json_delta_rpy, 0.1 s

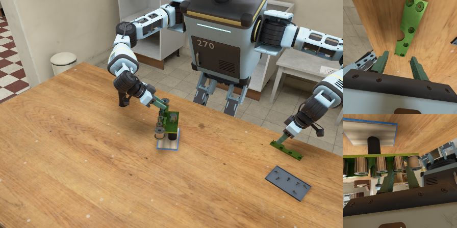R 499 -59 145, -55 49 -68, -66 -75 -1, 30. L 305 449 53, -8 -33 -94, 98 -21 -1, 56. Base. Camera 1325 487 861, -68 -41 -61, -53 85 3

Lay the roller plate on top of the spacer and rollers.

{"right": {"grip": 0.28}, "left": {"position": {"x": 0.0, "y": 0.0, "z": -3.0}}}
